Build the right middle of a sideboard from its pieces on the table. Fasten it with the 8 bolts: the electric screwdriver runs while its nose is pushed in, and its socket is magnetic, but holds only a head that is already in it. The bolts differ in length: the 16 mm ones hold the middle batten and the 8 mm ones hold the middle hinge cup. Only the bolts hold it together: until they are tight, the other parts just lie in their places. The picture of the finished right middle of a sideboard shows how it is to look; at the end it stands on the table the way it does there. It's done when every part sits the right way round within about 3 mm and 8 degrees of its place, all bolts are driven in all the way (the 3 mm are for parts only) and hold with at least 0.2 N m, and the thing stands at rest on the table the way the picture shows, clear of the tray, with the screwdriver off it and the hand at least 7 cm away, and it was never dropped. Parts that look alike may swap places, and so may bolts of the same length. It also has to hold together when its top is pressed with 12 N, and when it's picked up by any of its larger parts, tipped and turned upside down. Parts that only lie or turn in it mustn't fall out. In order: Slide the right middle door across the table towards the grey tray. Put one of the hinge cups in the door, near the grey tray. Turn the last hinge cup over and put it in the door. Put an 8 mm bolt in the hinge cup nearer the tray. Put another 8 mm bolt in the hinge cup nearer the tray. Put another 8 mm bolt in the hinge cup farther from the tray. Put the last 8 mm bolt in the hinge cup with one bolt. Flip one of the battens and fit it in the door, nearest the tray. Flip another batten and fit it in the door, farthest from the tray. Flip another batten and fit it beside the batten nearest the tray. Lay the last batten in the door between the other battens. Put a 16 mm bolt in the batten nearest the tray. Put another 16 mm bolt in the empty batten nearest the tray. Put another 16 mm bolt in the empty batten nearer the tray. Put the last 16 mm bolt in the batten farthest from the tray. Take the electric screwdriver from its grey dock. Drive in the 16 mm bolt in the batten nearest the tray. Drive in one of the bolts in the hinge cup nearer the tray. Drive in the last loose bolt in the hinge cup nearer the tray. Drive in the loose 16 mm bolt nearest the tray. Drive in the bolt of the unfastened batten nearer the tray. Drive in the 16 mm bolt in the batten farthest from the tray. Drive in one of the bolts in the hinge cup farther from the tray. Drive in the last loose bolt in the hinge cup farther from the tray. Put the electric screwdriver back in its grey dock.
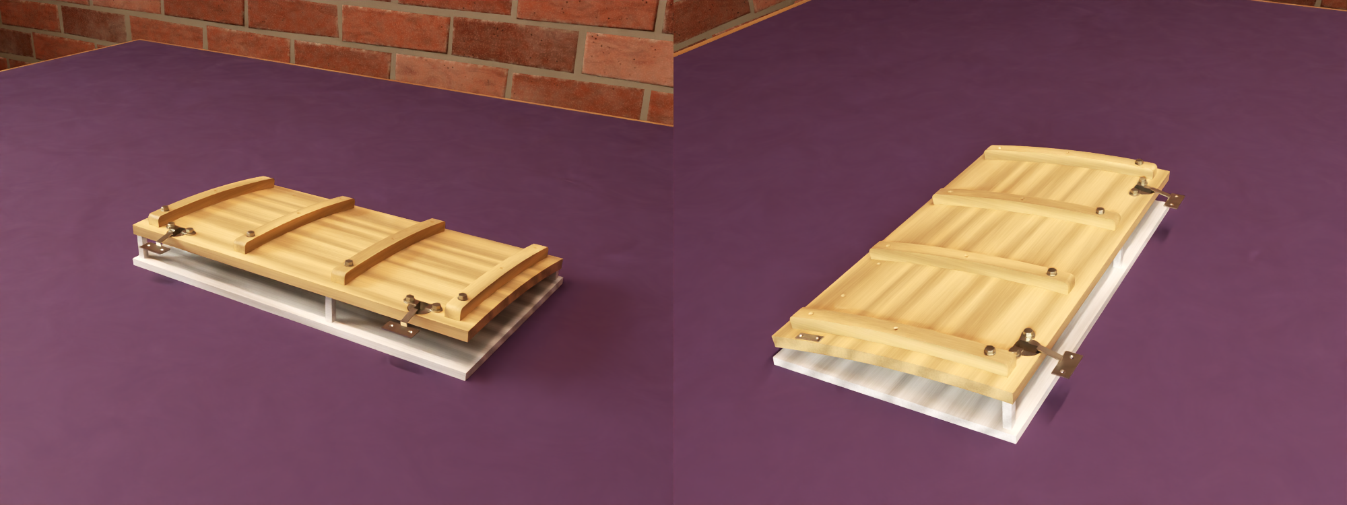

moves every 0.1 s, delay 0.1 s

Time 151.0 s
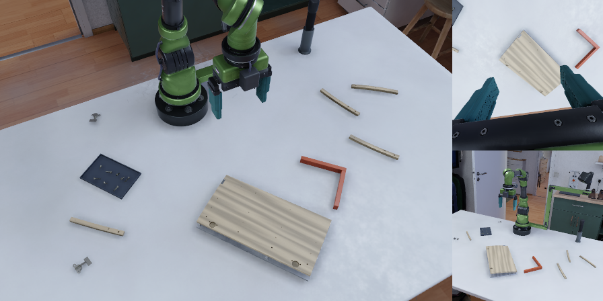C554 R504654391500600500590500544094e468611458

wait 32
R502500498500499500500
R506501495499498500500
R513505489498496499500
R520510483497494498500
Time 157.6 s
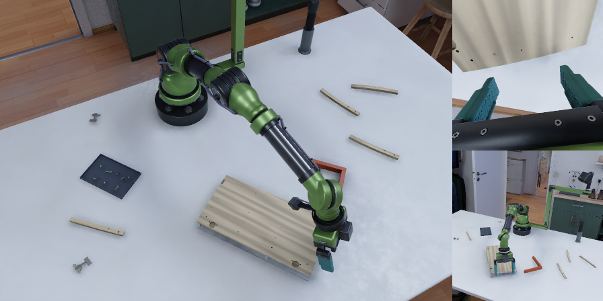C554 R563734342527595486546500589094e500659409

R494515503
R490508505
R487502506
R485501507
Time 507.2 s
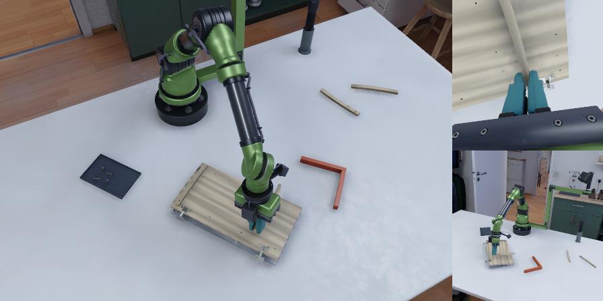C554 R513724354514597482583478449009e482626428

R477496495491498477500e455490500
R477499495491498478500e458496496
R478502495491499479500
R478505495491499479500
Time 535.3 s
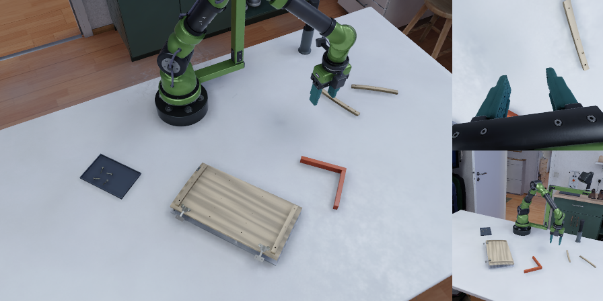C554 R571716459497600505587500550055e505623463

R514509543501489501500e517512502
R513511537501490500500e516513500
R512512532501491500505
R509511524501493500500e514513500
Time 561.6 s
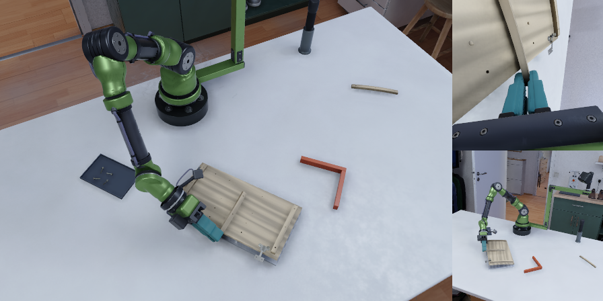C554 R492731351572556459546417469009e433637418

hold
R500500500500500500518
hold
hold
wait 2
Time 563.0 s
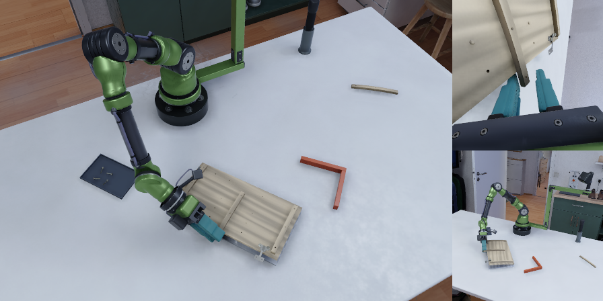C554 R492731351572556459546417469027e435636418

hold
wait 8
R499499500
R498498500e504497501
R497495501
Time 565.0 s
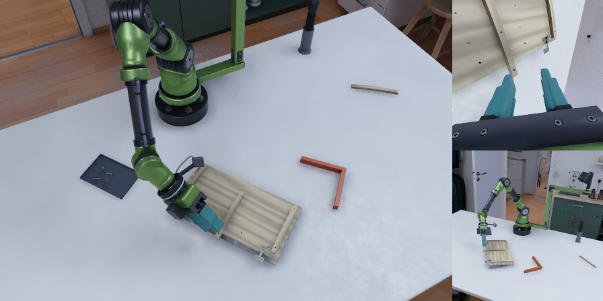C554 R490719354556577470566437460042e457622429

R508497508516498531500
R506500508515499529505
R504504507512499525500
R503505505509499520500
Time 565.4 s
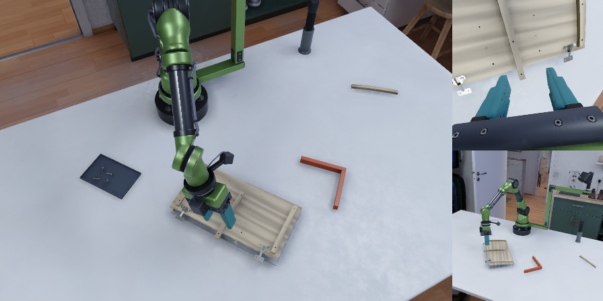C554 R494718357518598492586480452056e474624428

R503504503506499514500
R502503502504500507500
hold
R500501500500500501505
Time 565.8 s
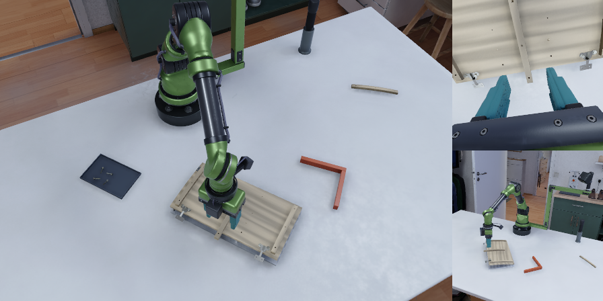C554 R494719358500600500587500452056e480626426

hold
hold
hold
R500500501500500499497
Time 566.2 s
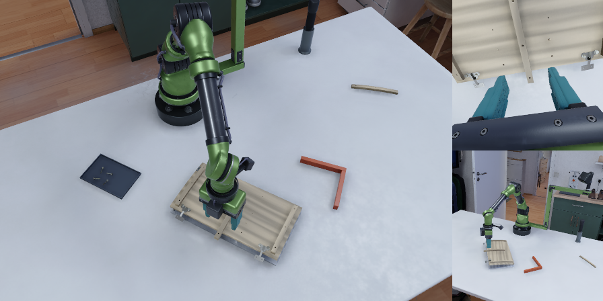C554 R494719358499600500588500452061e480626426

hold
R500500500
R500500499500499500507
hold
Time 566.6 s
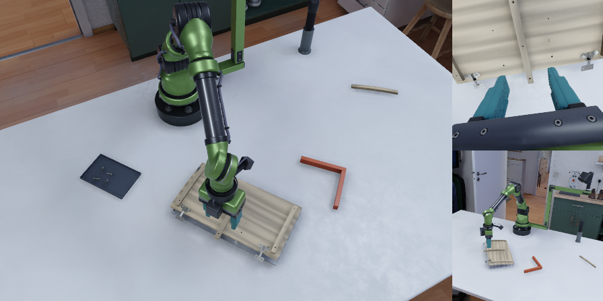C554 R495719358500600500588500452058e480626426

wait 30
R500500500500500500490
R500503501
R501507502500500500471
R502512504
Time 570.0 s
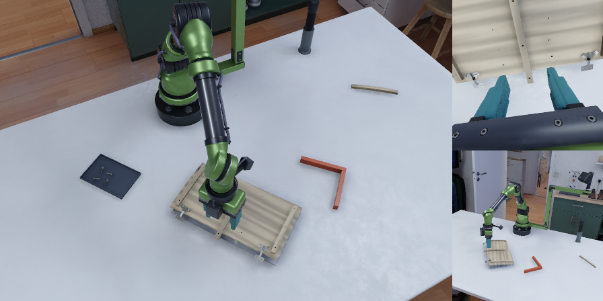C554 R494720358500600500588500452055e480627425

R503516505500499501472
R503518504
R502518503
R500516503
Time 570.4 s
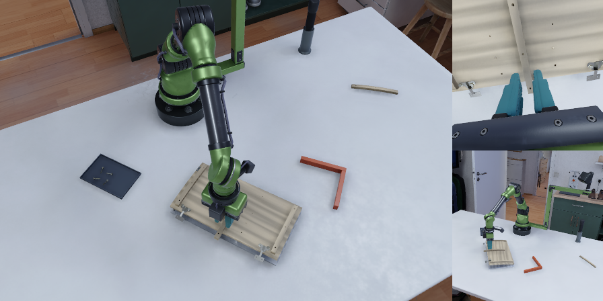C554 R496727360499600500588501453020e481629424

R500511501
R500506500
R500503500500500500480
hold
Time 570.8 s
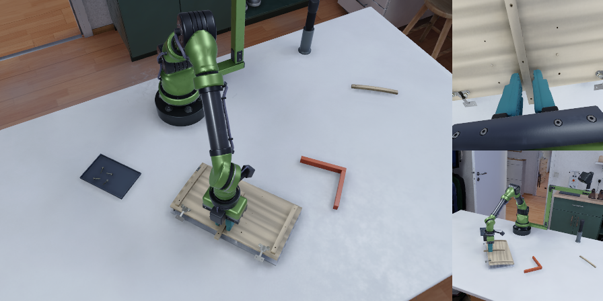C554 R496732361499600500588501453020e482630423

hold
hold
hold
hold
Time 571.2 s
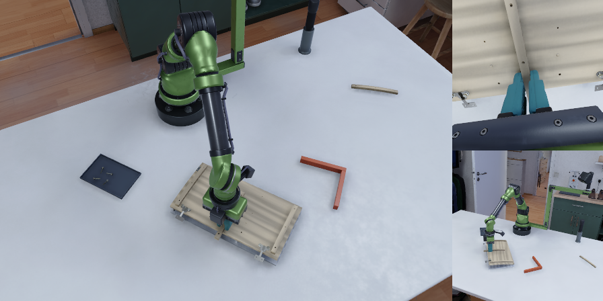C554 R496732361499600500588501453011e482630422

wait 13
R500499500
R500497500
R500494502
R499489507
R497485515499500500500
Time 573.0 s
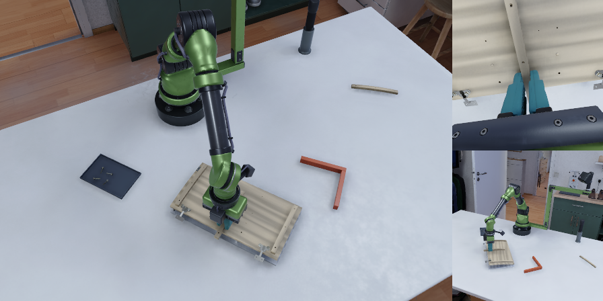C554 R496730361499600500588501453011e481628425

R495487523498501501500
R494493528
R494501528499500501500
R494508523499501501500
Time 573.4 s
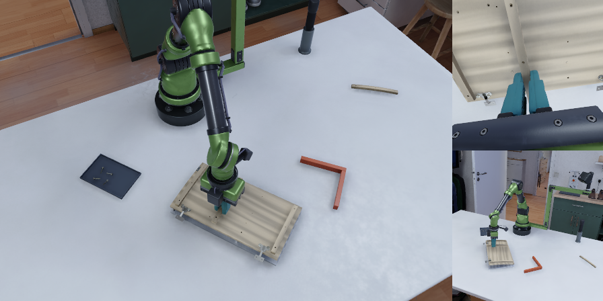C554 R494726372499600497588500453011e479621434

R497509515
R499507507500500500500
R499504502
hold
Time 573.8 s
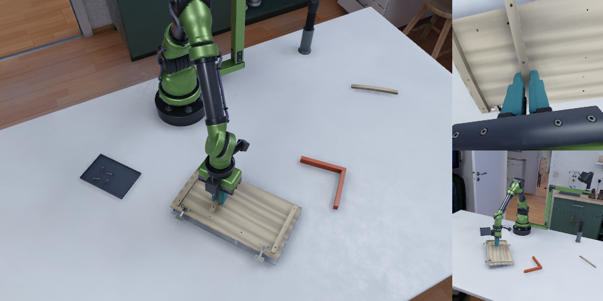C554 R492729377498600497588500452011e479620436

R500500500
hold
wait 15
R498501497
R497502494
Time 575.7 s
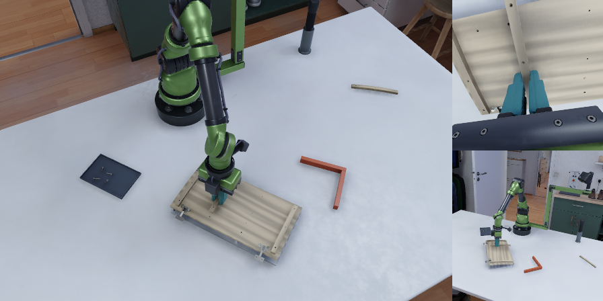C554 R492729377498600497588500452011e479620435

R496502491
R495503490
R496503493
R498503497
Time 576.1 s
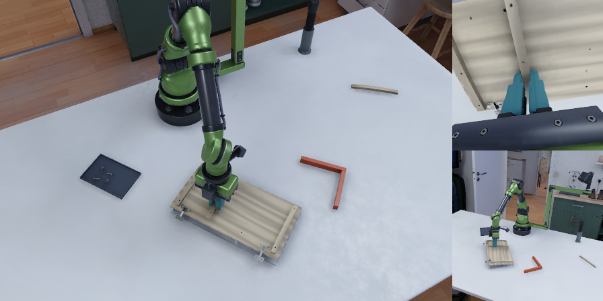C554 R490731373498600497588500452011e479622432

R500503499499499500500
R500504499
R500504500500500500500
R500503500
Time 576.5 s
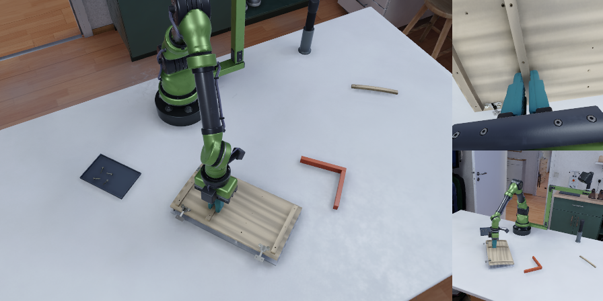C554 R490732373498600496588500453011e479622432

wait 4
R500502500500500500514
R500502500500500500509
hold
hold
hold
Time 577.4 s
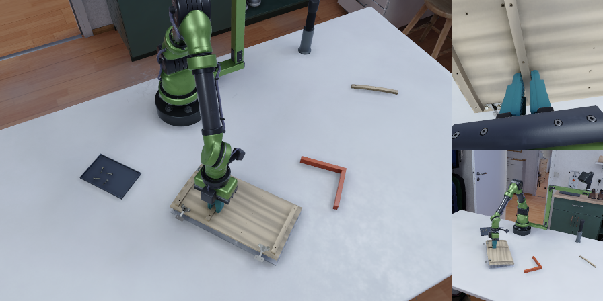C554 R490732373498600496588500453024e479623431

hold
R500500500
R500497500
R500493500500500500514
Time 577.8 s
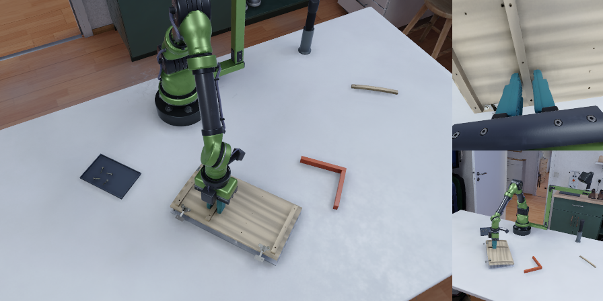C554 R490732373498600496588500452020e479622432

R500488500
R500485500500500500524
R500487500
R500490500
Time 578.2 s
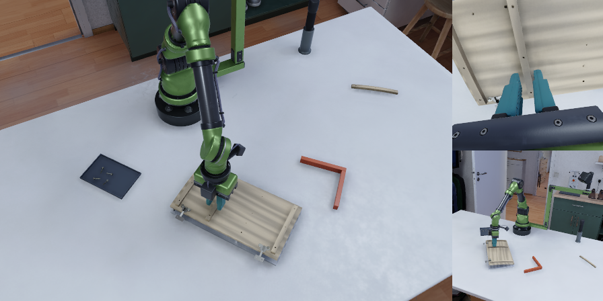C554 R490726373498600496588500453035e478620435

hold
R500498500
hold
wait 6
Re505501501
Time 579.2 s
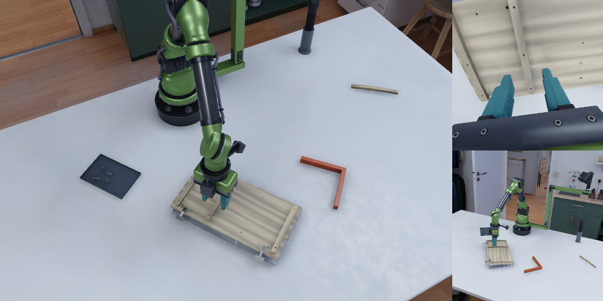C554 R490725373498600496588500452044e478620435

hold
hold
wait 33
R502498501
R505494504500498500500
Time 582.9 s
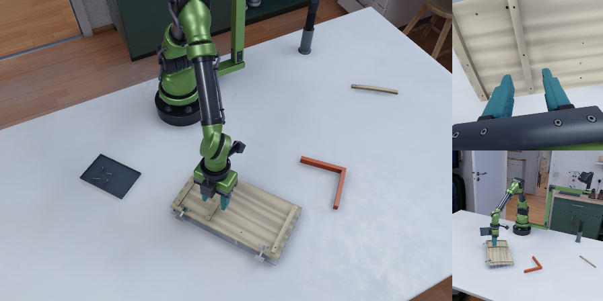C554 R490725373498600496588500452044e479620436

R510489509500495500500
R517485515500493500500
R524483521499490500505
R530484528499487500500
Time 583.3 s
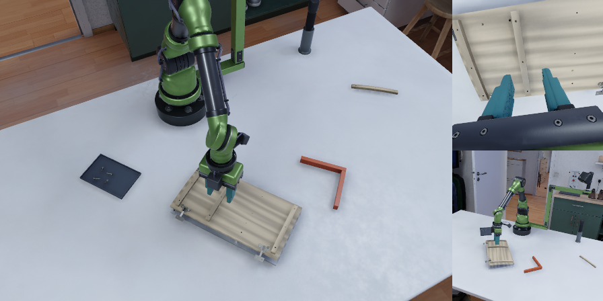C554 R496719378498600495592500460044e478617443

R534486533499485500500
R536489535499485500500
R537492534499485500503
R539494534500484500500
